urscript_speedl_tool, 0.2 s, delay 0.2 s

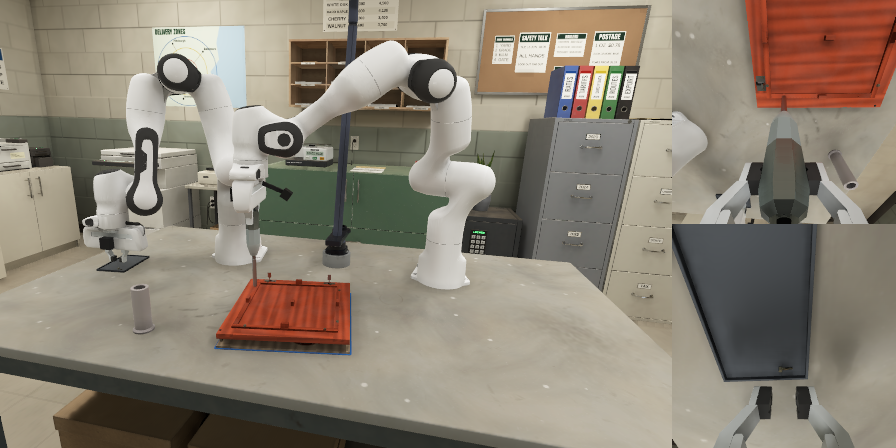R -698 450 1194, 0 100 0, 99 0 -14, 20. L -216 254 1007, 0 100 0, -4 0 -100, 34. Camera 494, 1 25 97, 100 -3 0

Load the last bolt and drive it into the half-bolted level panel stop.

speedl(in_tool([0.001, 0.001, 0.061, 0.00, 0.00, -0.12]), a=5) # right
rq_move(190) # right
speedl(in_tool([0.000, 0.000, 0.000, 0.00, 0.00, 0.00]), a=5) # left
rq_move(255) # left
